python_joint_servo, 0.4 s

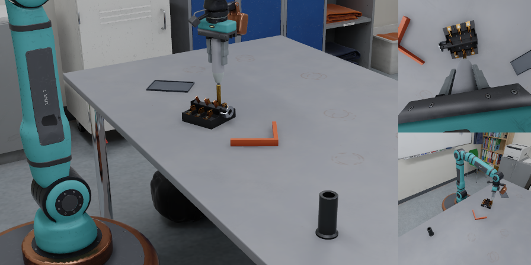R joints 30 -7 109 0 77 -22, 515 -266 177, 1 1 -100, 16 99 1, 37. Base. Camera -1161 -1178 764, 79 47 -40, 49 -87 -3
arm.servo_j([0.532, -0.114, 1.902, 0.004, 1.344, -0.378])
arm.gripper.move(0.037)
base.move(0.000, 0.000, 0.000)

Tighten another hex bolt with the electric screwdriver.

arm.servo_j([0.532, -0.110, 1.914, 0.004, 1.336, -0.377])
arm.gripper.move(0.000)
